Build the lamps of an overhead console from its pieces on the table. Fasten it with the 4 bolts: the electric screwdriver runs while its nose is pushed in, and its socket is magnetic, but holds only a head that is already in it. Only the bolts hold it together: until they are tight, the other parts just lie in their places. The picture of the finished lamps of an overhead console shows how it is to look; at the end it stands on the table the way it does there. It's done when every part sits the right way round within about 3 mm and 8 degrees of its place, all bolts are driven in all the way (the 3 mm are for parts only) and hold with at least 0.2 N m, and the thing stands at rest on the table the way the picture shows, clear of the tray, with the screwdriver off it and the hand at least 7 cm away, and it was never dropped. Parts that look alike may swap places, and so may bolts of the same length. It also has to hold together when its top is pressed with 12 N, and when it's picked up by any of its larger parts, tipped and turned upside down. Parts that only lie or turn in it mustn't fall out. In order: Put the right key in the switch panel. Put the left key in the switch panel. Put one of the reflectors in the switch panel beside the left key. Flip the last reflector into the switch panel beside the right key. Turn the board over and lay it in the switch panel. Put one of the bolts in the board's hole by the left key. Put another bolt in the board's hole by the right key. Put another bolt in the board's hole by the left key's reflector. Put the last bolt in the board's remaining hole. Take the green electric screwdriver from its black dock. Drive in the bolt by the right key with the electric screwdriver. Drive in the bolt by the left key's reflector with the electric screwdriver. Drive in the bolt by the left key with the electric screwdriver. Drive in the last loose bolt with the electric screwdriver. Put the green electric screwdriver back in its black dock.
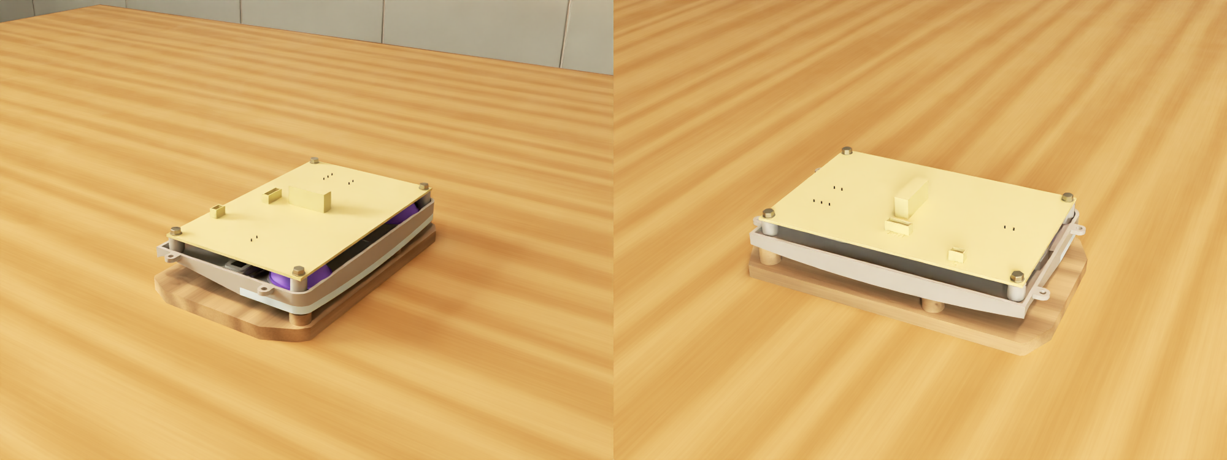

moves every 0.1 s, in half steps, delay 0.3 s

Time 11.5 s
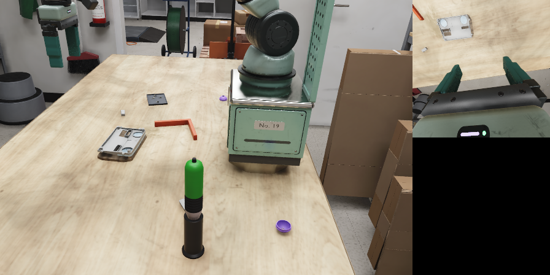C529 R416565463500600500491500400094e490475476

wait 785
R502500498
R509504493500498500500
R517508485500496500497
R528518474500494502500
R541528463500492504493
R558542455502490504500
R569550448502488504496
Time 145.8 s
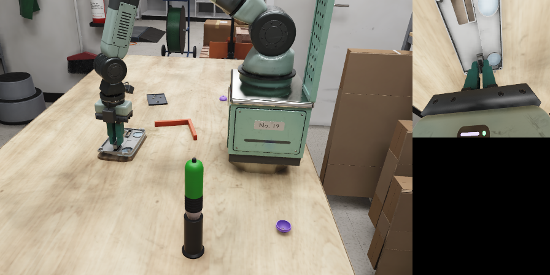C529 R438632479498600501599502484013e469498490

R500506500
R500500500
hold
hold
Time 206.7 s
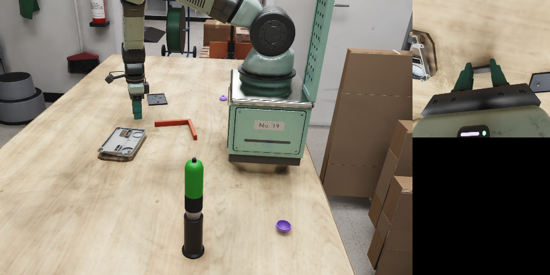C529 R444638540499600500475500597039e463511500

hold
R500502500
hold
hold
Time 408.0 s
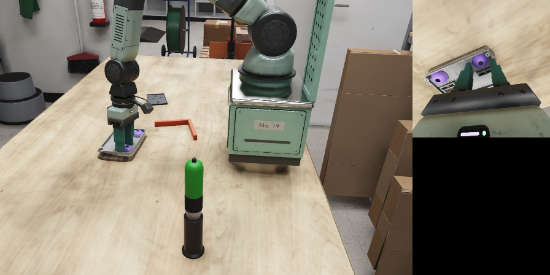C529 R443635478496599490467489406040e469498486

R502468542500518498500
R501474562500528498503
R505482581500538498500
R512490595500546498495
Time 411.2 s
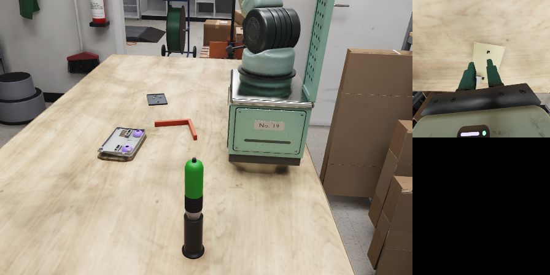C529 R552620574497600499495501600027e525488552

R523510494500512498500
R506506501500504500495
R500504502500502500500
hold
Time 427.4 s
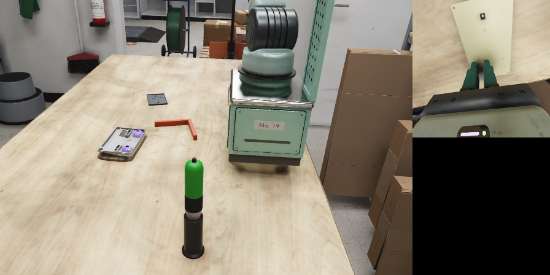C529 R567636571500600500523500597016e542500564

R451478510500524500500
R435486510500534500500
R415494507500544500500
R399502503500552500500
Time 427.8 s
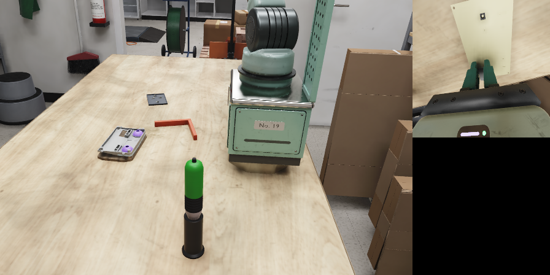C529 R564632572500600500527500596016e538496562

R394506499500554500500
R398510495502552500500
R410512492502546500500
R428514492500536500500
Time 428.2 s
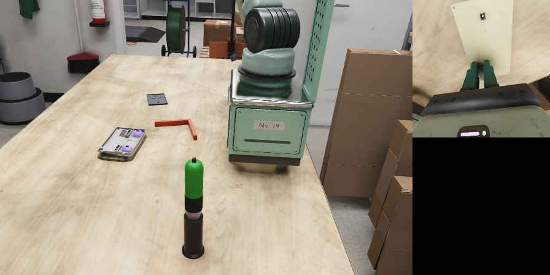C529 R548630573500600500554500584016e523495557

R454516494500524502500
R474518496500514502500
R488516499500508500500
R496510502
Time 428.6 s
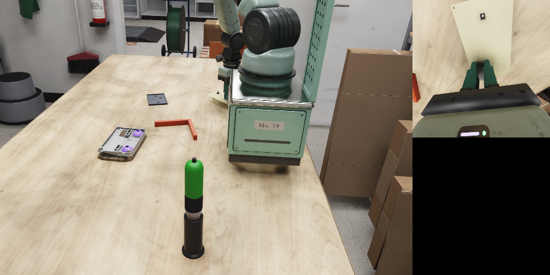C529 R529632572500600500578499563016e509497553

R500506502
hold
R502502500
hold
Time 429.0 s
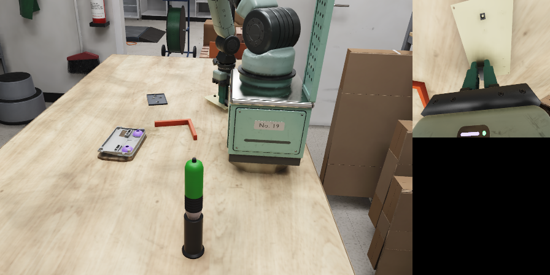C529 R525636571500600500582500557016e506500553

hold
hold
hold
hold
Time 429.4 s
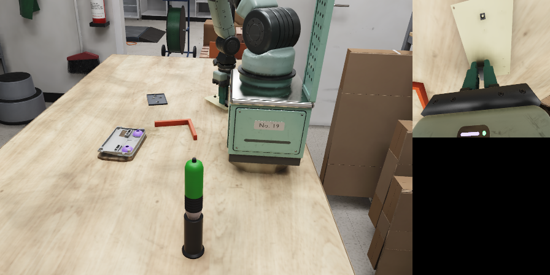C529 R526636572500600500582500557016e507500554

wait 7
R500502500
R500504500
R500506500
R502504500
R500500500
hold
hold
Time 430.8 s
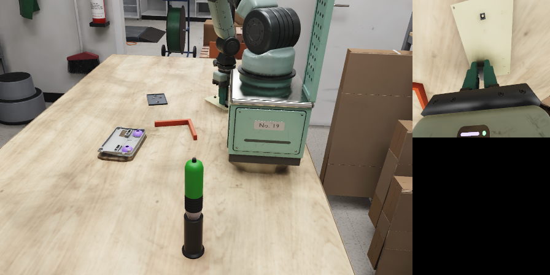C529 R526637572500600500582500557016e507501554

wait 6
R500500500500500500514
R502500500500500500512
hold
hold
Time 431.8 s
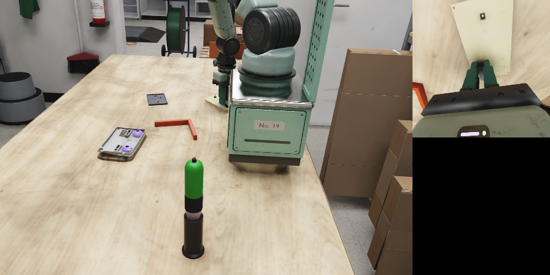C529 R526637572500600500582500557016e507500554

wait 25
R500498500
R498494500
R498486500
R498480502500498500500
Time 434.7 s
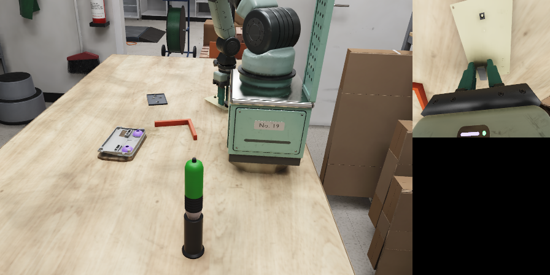C529 R526637572500600500582500557028e507500554

R500476502500492498500
R500472502503484494500
R496474500503474488504
R494482499503462484500
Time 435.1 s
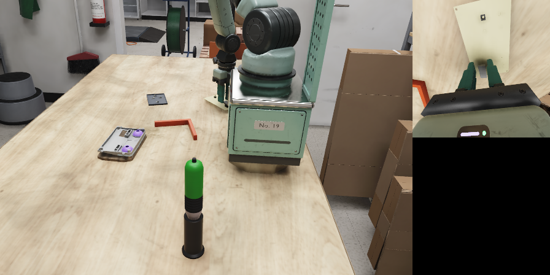C529 R526634572500600500582500558028e507498552

R492488499504450480500
R492494501502442476500
R490498499500438474500
R490498499498438472500
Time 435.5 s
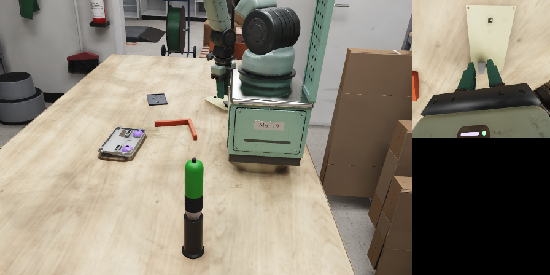C529 R525629572508600503567492574032e502495546

R492498499496438472500
R492498501495438469500
R492498503495440469500
R490498501493440467500
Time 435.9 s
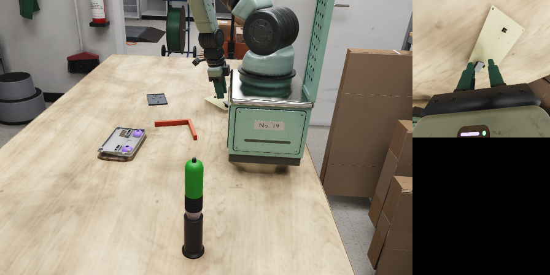C529 R523628572524596510526483595032e489498538

R490496499489440465505
R488494497487442463500
R488494499485442463503
R488496501483444462500
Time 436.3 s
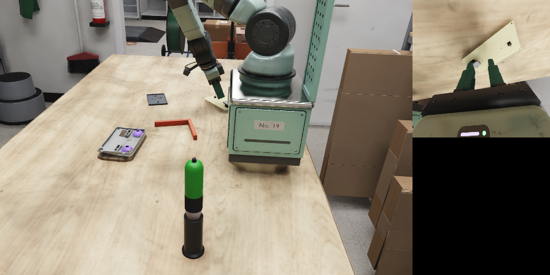C529 R521628572539590519480488597032e474506525

R490498501481448460500
R490496499480448458500
R490496499478450458500
R490496497478452458500
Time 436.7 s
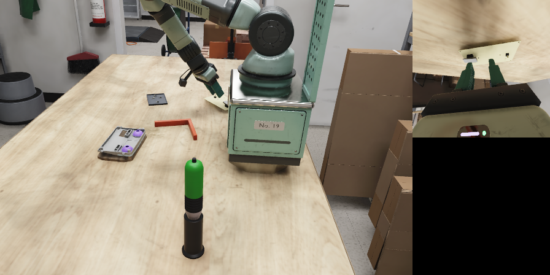C529 R519627572552581528442509581035e463518508

R488496499476452456500
R488494497474454454505
R488494499474458454503
R488494497472460449500
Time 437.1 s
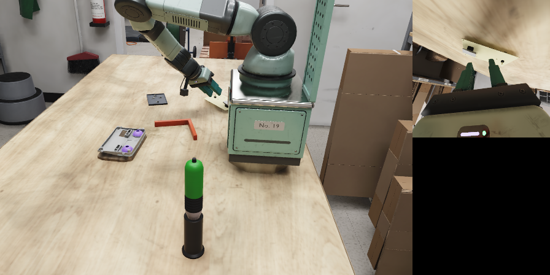C529 R516626571563568537425541552035e457530495

R486496499470462449500
R486494499470466449500
R486494497472470451500
R488498495476474458500
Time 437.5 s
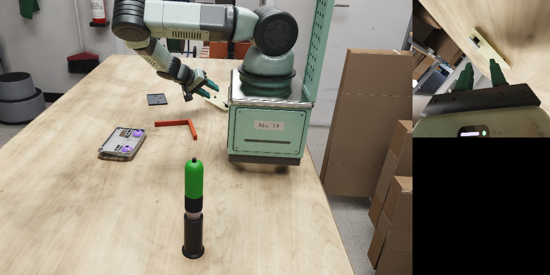C529 R514625571572553545434573518038e455541484

R490504495477478464500
R494506497482486472505
R496508498490490481500
R498508500495496490500
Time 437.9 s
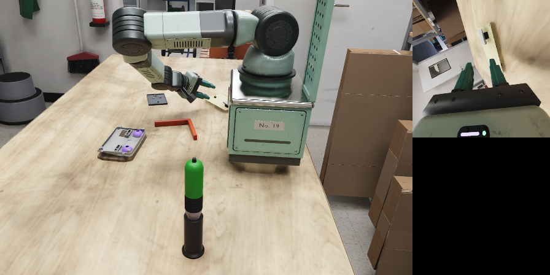C529 R511624570576539552460591490038e455549478

R500508500498498496497
hold
hold
hold
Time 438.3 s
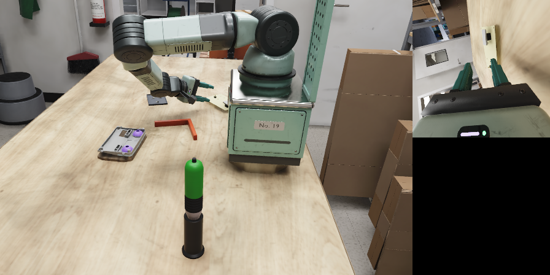C529 R510626570578533554473594481043e455554476

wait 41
R502502502
R506506505
R511514509
R515520513
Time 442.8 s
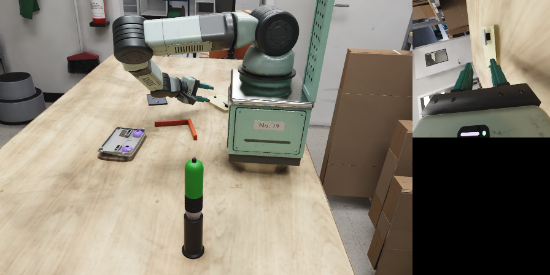C529 R511626570577533554473594481040e455554476

R521524518
R521524518
R521522514
R515516507
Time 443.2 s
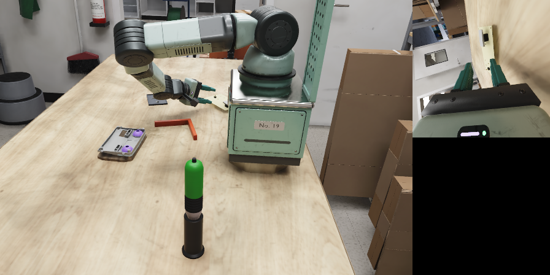C529 R513629572578533554473594481040e455557478

R508512505
R504508502
hold
R500502500
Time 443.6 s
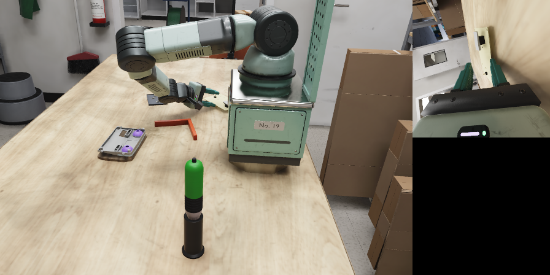C529 R517633575578533554473594481040e456561482

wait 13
R500502500
hold
R500504502
R500506502
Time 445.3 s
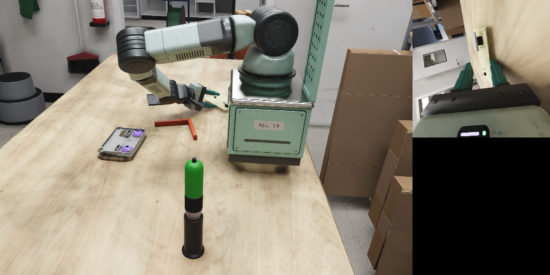C529 R517634575577533554473594481040e456563482

hold
R500504500
R500504500
R500500500
